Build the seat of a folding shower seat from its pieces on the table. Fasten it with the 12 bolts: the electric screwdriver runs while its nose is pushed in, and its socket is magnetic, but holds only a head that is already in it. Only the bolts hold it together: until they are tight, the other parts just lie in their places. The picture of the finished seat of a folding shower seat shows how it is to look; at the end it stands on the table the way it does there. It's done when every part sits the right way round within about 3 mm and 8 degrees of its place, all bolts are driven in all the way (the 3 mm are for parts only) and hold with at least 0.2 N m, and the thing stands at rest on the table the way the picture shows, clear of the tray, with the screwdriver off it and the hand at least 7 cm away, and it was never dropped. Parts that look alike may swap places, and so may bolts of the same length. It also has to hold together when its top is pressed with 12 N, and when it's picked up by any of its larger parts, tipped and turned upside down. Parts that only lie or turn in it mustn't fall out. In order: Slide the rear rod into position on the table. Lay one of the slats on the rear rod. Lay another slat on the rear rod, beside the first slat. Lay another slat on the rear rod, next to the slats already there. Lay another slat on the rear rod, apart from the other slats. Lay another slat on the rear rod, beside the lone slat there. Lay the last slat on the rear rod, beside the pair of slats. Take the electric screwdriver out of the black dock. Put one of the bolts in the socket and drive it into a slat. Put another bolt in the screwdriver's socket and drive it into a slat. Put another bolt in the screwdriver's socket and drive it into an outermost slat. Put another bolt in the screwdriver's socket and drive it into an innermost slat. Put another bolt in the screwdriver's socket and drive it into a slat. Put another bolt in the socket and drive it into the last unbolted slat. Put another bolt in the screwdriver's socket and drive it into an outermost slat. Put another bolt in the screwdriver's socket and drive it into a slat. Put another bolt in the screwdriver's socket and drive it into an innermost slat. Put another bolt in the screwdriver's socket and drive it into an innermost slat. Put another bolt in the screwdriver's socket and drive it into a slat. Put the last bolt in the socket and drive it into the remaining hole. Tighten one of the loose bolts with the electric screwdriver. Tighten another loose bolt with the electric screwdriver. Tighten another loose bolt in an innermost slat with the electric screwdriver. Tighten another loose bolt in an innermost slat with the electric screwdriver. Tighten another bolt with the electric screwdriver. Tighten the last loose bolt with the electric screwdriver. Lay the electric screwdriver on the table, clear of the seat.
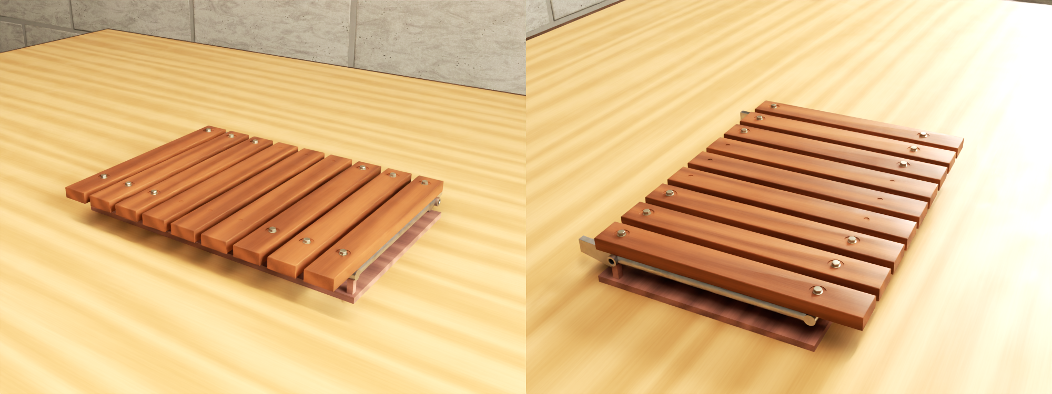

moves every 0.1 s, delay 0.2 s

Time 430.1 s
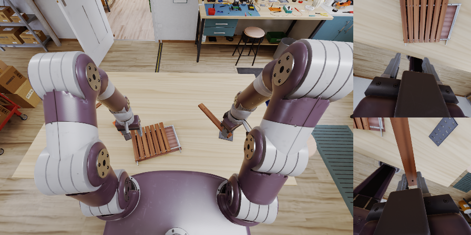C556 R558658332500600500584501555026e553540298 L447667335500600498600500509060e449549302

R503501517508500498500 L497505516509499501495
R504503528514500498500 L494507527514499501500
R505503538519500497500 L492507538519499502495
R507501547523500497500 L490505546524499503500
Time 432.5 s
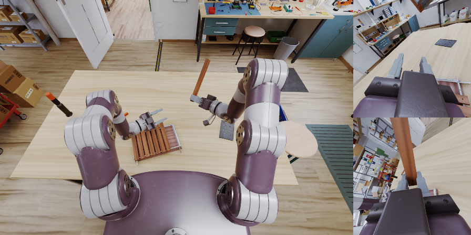C556 R518654382429529564560572535026e558570329 L485679369585512551536557426046e436604329

R478507471476486521500 L511509468512519497500
R481506470476486519500 L506505478508513497500
R484505468475486517500 L503502487505508498500
R487506467473485515500
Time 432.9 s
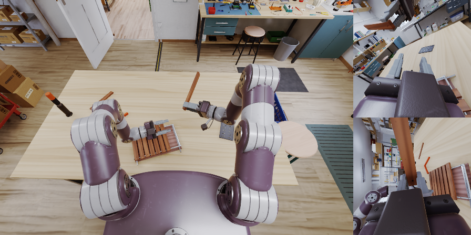C556 R509658371412522543532593517026e558576332 L490683357596503528518568429046e435613329

R491508467472485512500
R494509466472485509500
R496509466471485507500
R499507466471484506500
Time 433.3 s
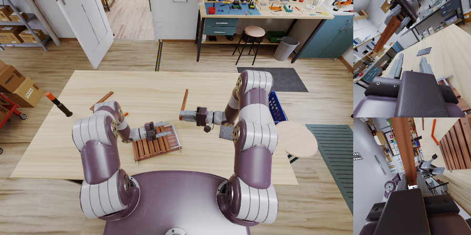C556 R504662356402514512511596476026e559586336 L490684355597501523516570430046e435616329

R501505468472484505500
R503502472476486503500
R503500478481489503500
R503499485487493502500
